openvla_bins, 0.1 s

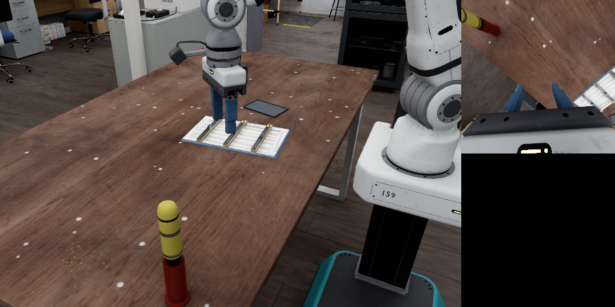R -14 -68 792, 0 86 52, -40 -47 78, 57. Base. Camera 603, 0 -86 -51

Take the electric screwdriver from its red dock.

122 135 113 128 126 127 133 128 128 128
